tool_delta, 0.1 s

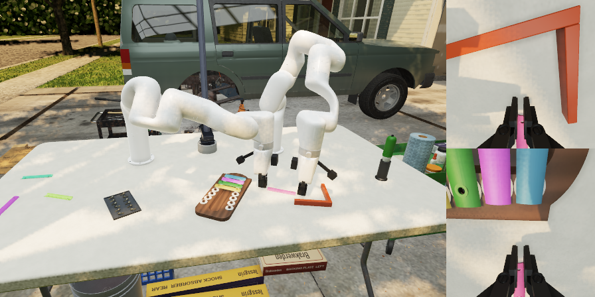R 158 570 949, 4 100 -2, 35 0 94, 8. L 302 571 896, -4 100 2, -35 0 -94, 8. Camera 1360, 0 41 91, 100 0 0

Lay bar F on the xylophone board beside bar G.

R497499503500500500501 L497500503500500500501
